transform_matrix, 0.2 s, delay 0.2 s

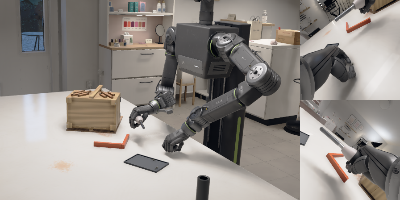R 425 38 66, 51 4 -86, 86 -4 50, 0, tips 13 38 102, 17 47 104, 5 28 97, -11 39 103, -24 40 91. L 340 222 2, -6 -21 -98, -95 32 -1, 3, tips 15 -28 91, 15 -51 92, 6 -36 62, -8 -34 55, -18 -33 50. Base. Camera 1152 1484 622, -47 -84 -26, -88 48 4
right matrix: 0.017 0.863 0.505 0.425 0.998 -0.044 0.040 0.038 0.057 0.504 -0.862 0.066; gripper: 0.000; thumb: 0.013 0.038 0.102; index: 0.017 0.047 0.104; middle: 0.005 0.028 0.097; ring: -0.011 0.039 0.103; little: -0.024 0.040 0.091
left matrix: -0.310 -0.949 -0.064 0.340 -0.925 0.317 -0.212 0.222 0.221 -0.007 -0.975 0.002; gripper: 0.003; thumb: 0.015 -0.028 0.091; index: 0.015 -0.051 0.092; middle: 0.006 -0.036 0.062; ring: -0.008 -0.034 0.055; little: -0.018 -0.033 0.050
base: 0.000 0.000 0.000

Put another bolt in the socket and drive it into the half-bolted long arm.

right matrix: 0.018 0.864 0.504 0.425 0.998 -0.044 0.041 0.038 0.057 0.502 -0.863 0.067; thumb: 0.011 0.050 0.098; index: 0.017 0.038 0.102; middle: 0.005 0.027 0.097; little: -0.024 0.039 0.091
left matrix: -0.310 -0.949 -0.064 0.340 -0.925 0.316 -0.212 0.222 0.221 -0.007 -0.975 -0.002; index: 0.015 -0.050 0.092; middle: 0.006 -0.036 0.061; ring: -0.008 -0.034 0.056
